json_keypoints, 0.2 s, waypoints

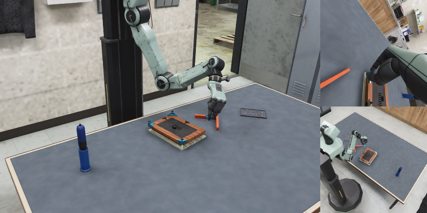R 624 109 110, -12 -30 -95, 95 -32 -1, 3, tips 20 39 148, 22 67 150, 8 54 76, -14 52 67. Base. Camera 1615 -898 836, -74 51 -44, 56 83 1
{"arm": {"points": [638.3, 145.2, 223.1, 613.5, 112.4, 109.8, 634.9, 105.0, 109.5], "thumb": [20.1, 38.5, 148.5], "index": [21.8, 66.6, 150.2], "middle": [8.4, 54.0, 76.1], "ring": [-14.1, 51.9, 67.5]}, "base": [0.0, 0.0, 0.000]}

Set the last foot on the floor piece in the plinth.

{"arm": {"points": [653.7, 122.7, 220.8, 628.6, 90.8, 107.4, 646.4, 81.5, 107.8], "thumb": [21.1, 45.9, 146.5], "index": [22.7, 59.1, 147.7], "middle": [8.4, 54.0, 76.0], "ring": [-14.0, 52.0, 67.5]}, "base": [-0.2, 0.0, 0.000]}
